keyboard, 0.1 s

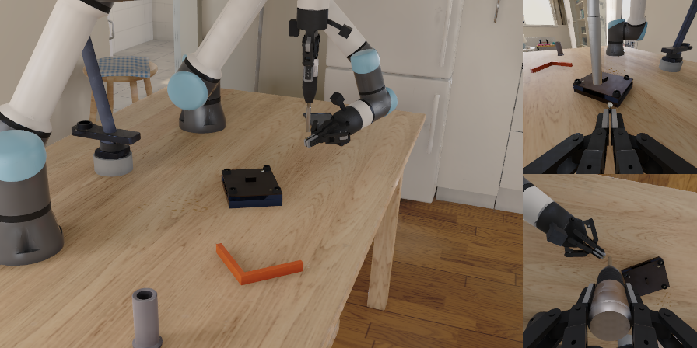R 129 372 1525, 1 100 0, -21 0 -98, 37. L 151 569 1559, -77 22 -60, -62 -1 78, 2. Camera 658, 1 39 92, 100 -2 0

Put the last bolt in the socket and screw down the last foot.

R> f2 w1 x10 L> a3 s2 x2
